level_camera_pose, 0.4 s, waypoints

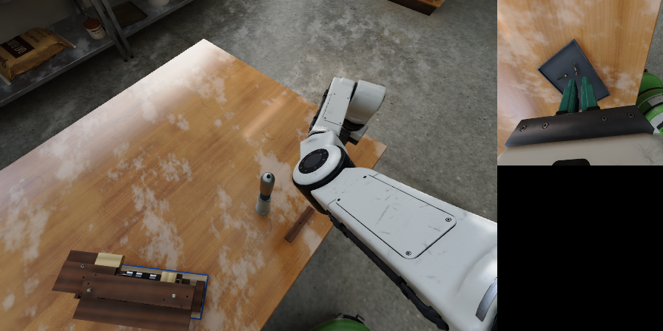R 308 671 436, 0 100 0, 79 0 -62, 12. Base. Head -24 62. Camera 717, 0 88 47, 100 0 0
R577668359500600500579500438012 B500500500 E500500

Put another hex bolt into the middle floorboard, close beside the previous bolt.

R576676360500600500579500439012
